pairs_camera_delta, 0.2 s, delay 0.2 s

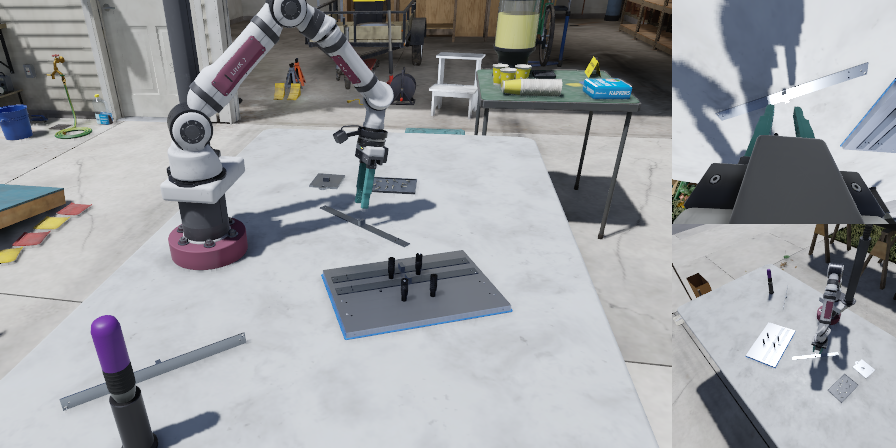R 62 -56 1255, -13 93 33, 32 36 -88, 28. Camera 1355, -3 -89 -46

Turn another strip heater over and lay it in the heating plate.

position x=-2 y=+14 z=-1 rotation rx=+8.3 ry=-16.5 rz=-15.6
